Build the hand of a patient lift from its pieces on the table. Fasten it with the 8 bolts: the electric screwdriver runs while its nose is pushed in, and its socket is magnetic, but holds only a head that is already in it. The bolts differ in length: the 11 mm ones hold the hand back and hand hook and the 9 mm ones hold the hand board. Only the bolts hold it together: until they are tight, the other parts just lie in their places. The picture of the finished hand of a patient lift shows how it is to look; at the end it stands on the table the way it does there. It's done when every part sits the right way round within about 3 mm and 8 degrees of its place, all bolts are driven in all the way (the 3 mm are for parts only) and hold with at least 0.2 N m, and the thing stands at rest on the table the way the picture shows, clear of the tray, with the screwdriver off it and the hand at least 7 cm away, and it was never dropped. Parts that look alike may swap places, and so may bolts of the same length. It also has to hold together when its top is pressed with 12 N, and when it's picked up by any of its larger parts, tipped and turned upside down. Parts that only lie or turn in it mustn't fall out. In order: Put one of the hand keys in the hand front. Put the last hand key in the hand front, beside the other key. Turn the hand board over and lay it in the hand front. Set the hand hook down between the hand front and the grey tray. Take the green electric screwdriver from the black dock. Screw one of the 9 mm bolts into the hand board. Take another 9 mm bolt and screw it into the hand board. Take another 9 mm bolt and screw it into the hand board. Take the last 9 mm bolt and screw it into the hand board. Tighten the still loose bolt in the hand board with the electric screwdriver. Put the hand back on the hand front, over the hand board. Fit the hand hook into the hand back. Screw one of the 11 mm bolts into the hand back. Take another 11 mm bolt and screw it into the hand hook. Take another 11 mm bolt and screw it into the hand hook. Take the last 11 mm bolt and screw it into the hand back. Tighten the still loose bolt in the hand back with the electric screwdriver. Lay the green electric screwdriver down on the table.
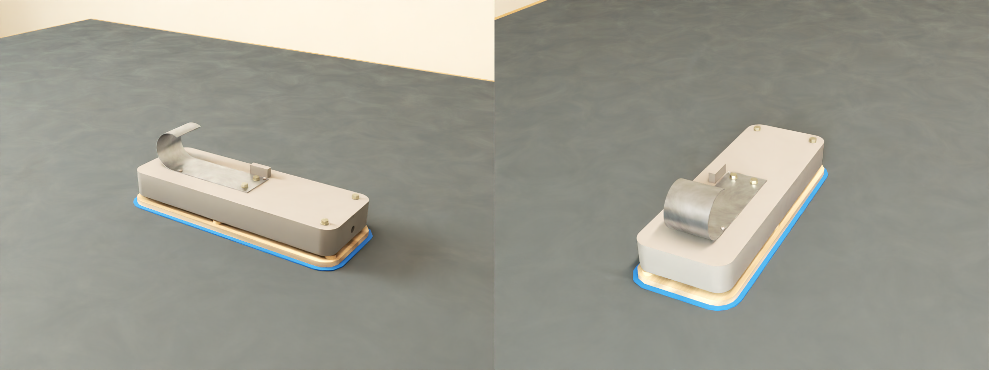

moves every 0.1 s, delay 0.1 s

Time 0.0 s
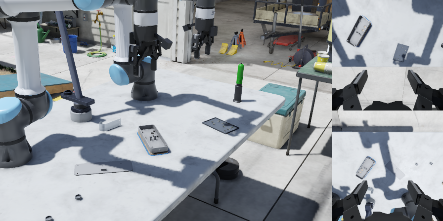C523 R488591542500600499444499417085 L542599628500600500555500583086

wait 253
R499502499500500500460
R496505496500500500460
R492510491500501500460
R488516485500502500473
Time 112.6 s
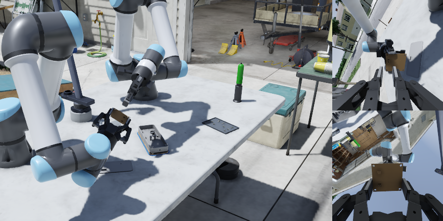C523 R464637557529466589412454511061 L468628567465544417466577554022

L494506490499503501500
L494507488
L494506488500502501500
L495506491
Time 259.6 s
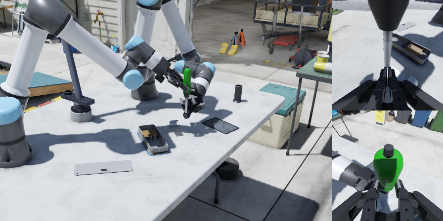C523 R526632624578562495495499400032 L528666626463551422410500543002

R500500499501481500500
R500500499501482500500
R501499499500483501500
R500500499500484501500
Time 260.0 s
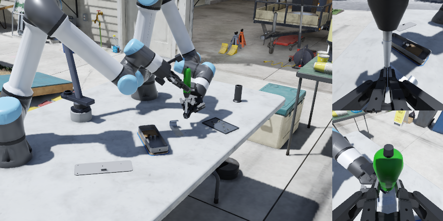C523 R526633624577562516522498402032 L528666626463551422410500543002

R500500499501488500500
R500499499501493500500
R500499499500499500500
R500499500500504500500
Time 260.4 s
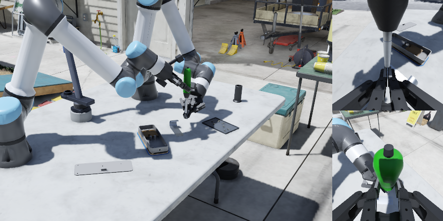C523 R526633624573562528536499407032 L528666626463551422410500543002

R500500501500507500500
R500500501500508500500
R500499500500507500500
R500499500500504500500
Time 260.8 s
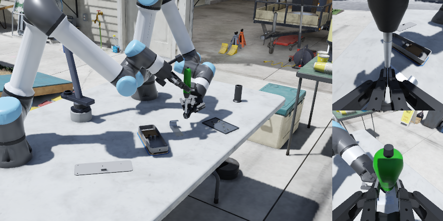C523 R526633624575563521527499404032 L528666626463551422410500543002

R500499500500502500500
hold
hold
R499499500
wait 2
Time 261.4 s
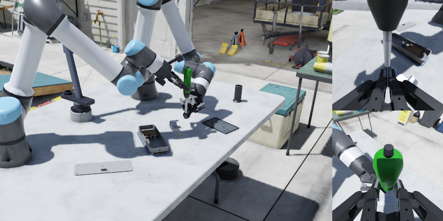C523 R526633624576563518524499403032 L528666626463551422410500543002

R500499500
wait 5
R500499500
hold
R500498500
hold
hold
hold
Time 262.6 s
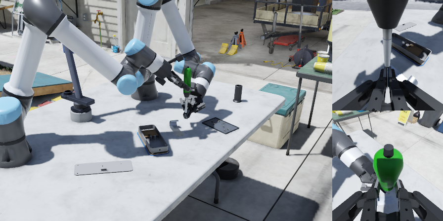C523 R526632624576563518524499403032 L528666626463551422410500543002

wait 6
R500498500
R500497500
R500495500
R499494500
R499493500
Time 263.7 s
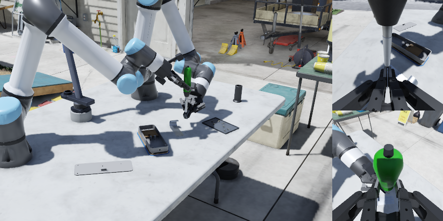C523 R526631624576563518524499403032 L528666626463551422410500543002

R500494500
R500495500
R500497500
hold
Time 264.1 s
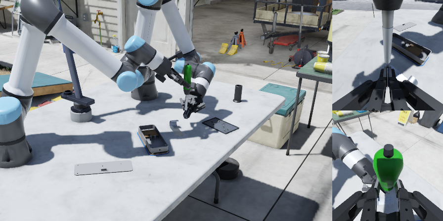C523 R526629624576563518524499403032 L528666626463551422410500543002

hold
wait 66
R500500500
R500501499
R499503499
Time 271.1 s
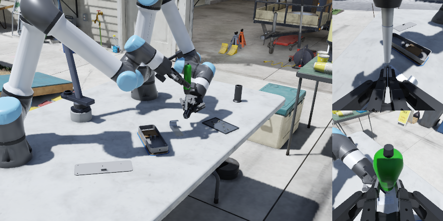C523 R526629624576563518524499403032 L528666626463551422410500543002

R499505499
R499506498
R499507498
R499506499
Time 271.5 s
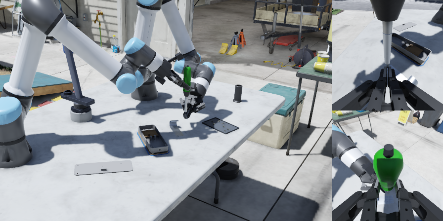C523 R526631623576563518524499403032 L528666626463551422410500543002

R499505500
R500502500
R500501500
R500501500
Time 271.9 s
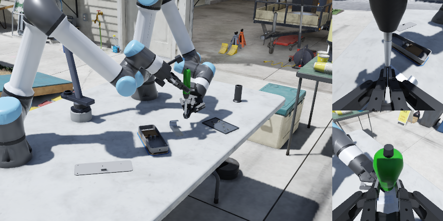C523 R526633623576563518524499403032 L528666626463551422410500543002

R500501500
R500501500
hold
hold
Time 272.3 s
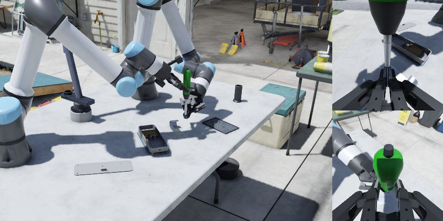C523 R526634623576563518524499403032 L528666626463551422410500543002

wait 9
R499500500500501500500
R499500500500503500500
R500500500500506500500
R500500500500509500500
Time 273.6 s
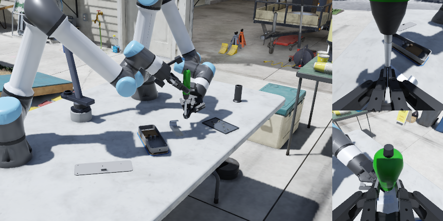C523 R526634623577563515520499402032 L528667626463551422410500543002

R500500501500513500500 L500499500
R500500501500516500500
R500500501500518499500
R500500501500518499500
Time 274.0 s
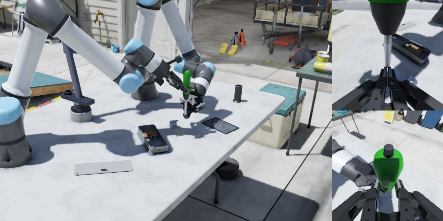C523 R526634623578563500501499400032 L528666626463551422410500543002

R500500501500518500500
R501500501500518500500
R500500501500518499500
R500500501500518499500
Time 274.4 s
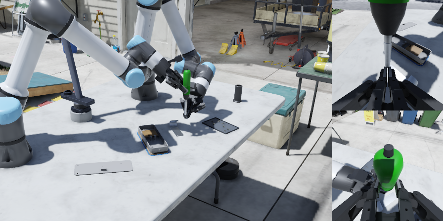C523 R526634624575563479474499404032 L528666626463551422410500543002

R501500501500518500500
R501500501501518500500
R500499501501518499500
R500498501500518499500
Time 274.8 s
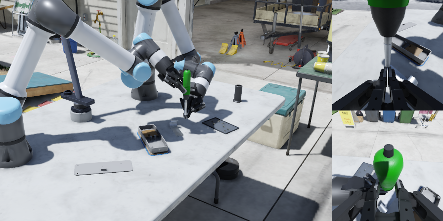C523 R526635624566563459448499414032 L528666626463551422410500543002

R501499502500518499500
R501499501500517499500
R500499501501513499500
R500499501501509499500
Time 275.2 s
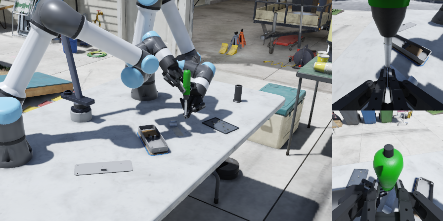C523 R526635624553562442426499432032 L528666627463551422410500543002

R500498501501503499500
R500499500501498499500
R500499500501494499500
R500499501500492500500
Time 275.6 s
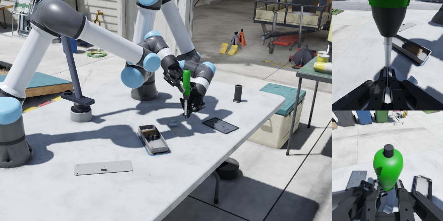C523 R526635624552562442426499433032 L528666627463551422410500543002

R500498501500493500500
R500498500501495499500
R500498500501497499500
hold
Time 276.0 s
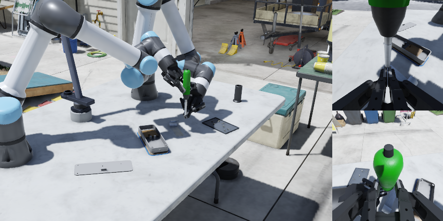C523 R526634624557562447432499426032 L528666627463551422410500543002

hold
hold
hold
hold
hold
hold
hold
hold
hold
hold
hold
R500499501
hold
R500500501
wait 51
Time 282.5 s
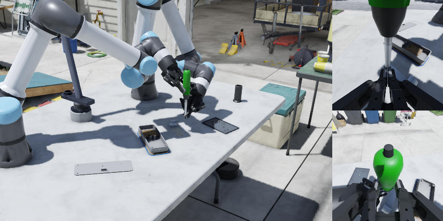C523 R526635624558562447433499426032 L528666627463551422410500543002

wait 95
L500501499500500500514
R500500500 L500501499500500500506
hold
R500500500500499500500
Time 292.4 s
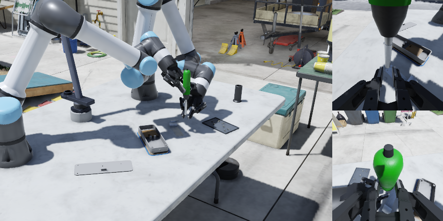C523 R526635624558562447433500426032 L528667626463551422410500543016

R500499500
hold
hold
R498497500
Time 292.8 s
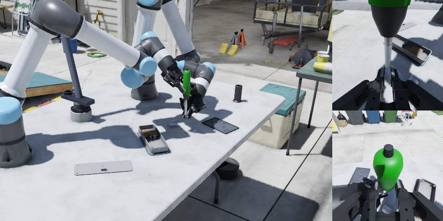C523 R526635624558562448433500425032 L528667626463551422410500543012

R495494499 L500499501
R487492498 L502497504
R480493496 L505495508501501499500
R471497495 L511494514504501498500
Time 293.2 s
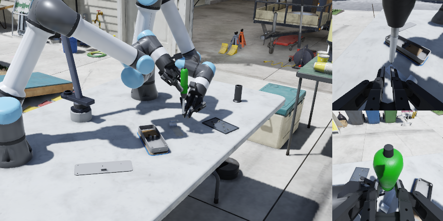C523 R522632623559562448434500425032 L529666628463551422410500543012

R465501493499501500500 L517494518506501497500
R460505493 L524495521509502495500
R458509492 L527498522513503493500
R457511492 L530501522515504491500
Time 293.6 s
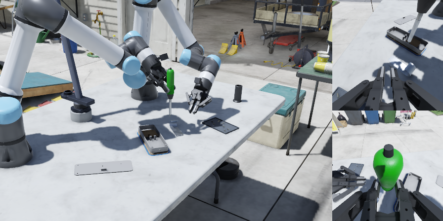C523 R506634620559562448434500425032 L537664636464561429411501545012

R458513491 L531505521516504491518
R459514491 L531509521517503491500
R462514492499501500500 L530513520517502490500
R469513494 L529516519517502490500
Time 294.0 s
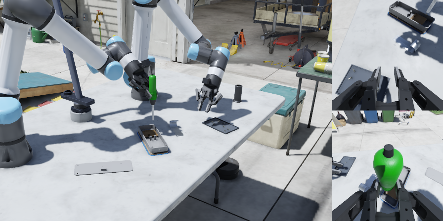C523 R488639617559561448434500425032 L550666645470579447413501550030

R476513495 L527518518516502491500
R484512497 L523518515514502492500
R491511498 L517518511511501494500
R497507499 L511514506507500496500
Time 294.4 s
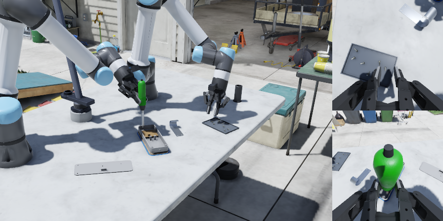C523 R479645615559561447433500426032 L561674653479592466415500552030

R499504500 L506511504504500497500
R500502500 L502506502502500498500
hold
hold
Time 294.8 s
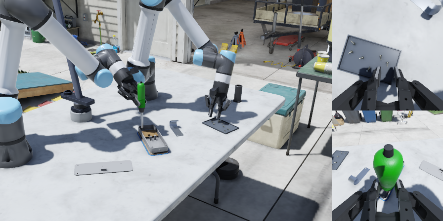C523 R478647615559561447433500426032 L563678654481594471415500553030

hold
hold
hold
hold
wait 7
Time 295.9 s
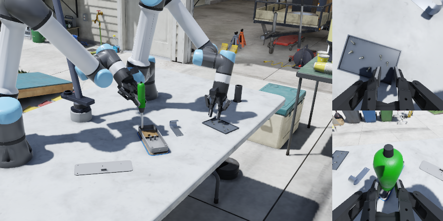C523 R479647615559561447433500426032 L563678654482594471415500553030

hold
hold
hold
hold
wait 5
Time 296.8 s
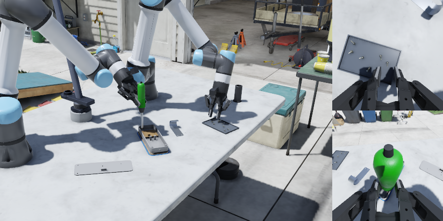C523 R479647615559561447433500426032 L563678654482594471415500553030

hold
hold
hold
hold
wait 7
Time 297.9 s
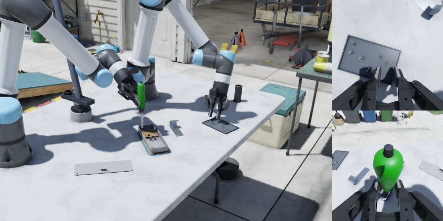C523 R479647615559561447433500426032 L563678654482594471415500553030

hold
hold
hold
hold
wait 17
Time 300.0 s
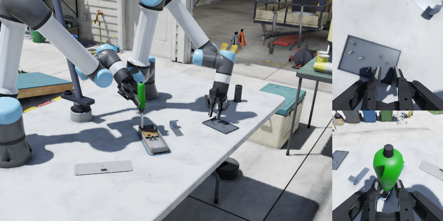C523 R479647615559561447433500426032 L563678654482594471415500553030

hold
hold
hold
hold
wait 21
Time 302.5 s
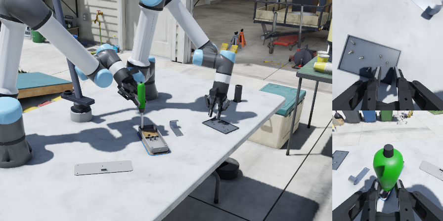C523 R479647615559561447433500426032 L563678654482594471415500553030

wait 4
R499501500
R499502500
R499503500
R499504500
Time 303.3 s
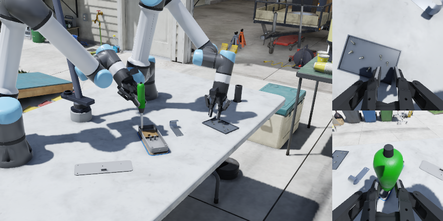C523 R478648615559561447433500426032 L563678654482594471415500553030

R500504500
R500503500
R500502500
R500502500
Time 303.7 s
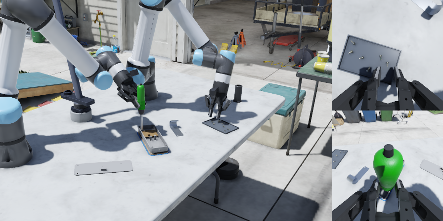C523 R478649614559561447433500426032 L563678654482594471415500553030

R500503500
R500503500
hold
hold
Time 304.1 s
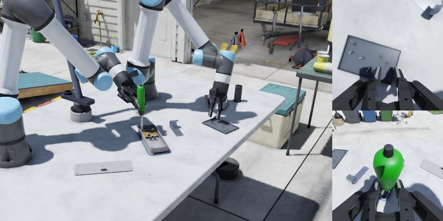C523 R478650614559561447433500426032 L563678654482594471415500553030

hold
hold
hold
R500501500
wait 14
R501501500
hold
hold
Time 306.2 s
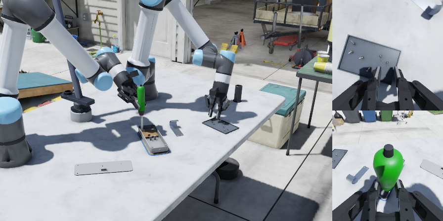C523 R478650614559561447433500426032 L563678654482594471415500553030

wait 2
R501501500
R501501501
R500501501
R499501501
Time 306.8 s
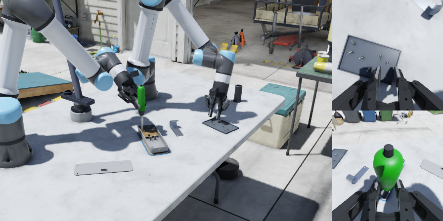C523 R479650615558561447433499426032 L563678654482594471415500553030

hold
R498501500
R498501499
R499501498
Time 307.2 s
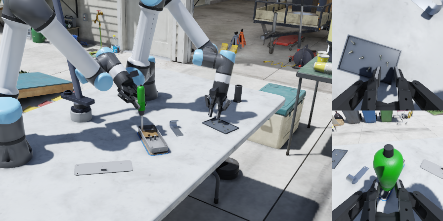C523 R478650615559560446433500426032 L563678654482594471415500553030

hold
R501501498
R502501499
R502500500
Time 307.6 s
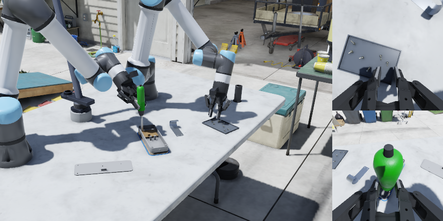C523 R478651614559561447433501426032 L563678654482594471415500553030

R502500501
R502501501
R501501501
R501500501
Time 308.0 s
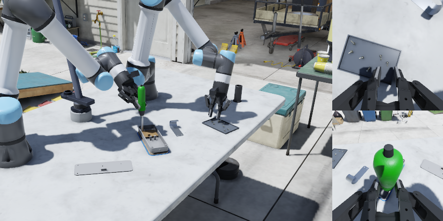C523 R479651615558561447433499426032 L563678654482594471415500553030

hold
hold
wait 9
L500500500501500500479
L500501500502500499500
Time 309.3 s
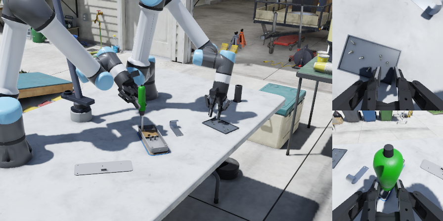C523 R479650615558561446433499426032 L563678654482594471415500553030

R500501500 L500501499504500497500
L500501499507500495500
R499501500 L499501499510500494500
R499501500 L499502499512500493500
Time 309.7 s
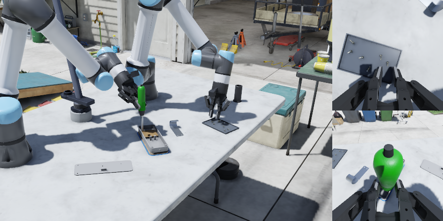C523 R479650615558561446433499426032 L563678654486596477415500552010

R498501499 L499502498514500491500
L499501498515500490500
R500502500 L499501498514500491500
R500503500 L500501498514500491500
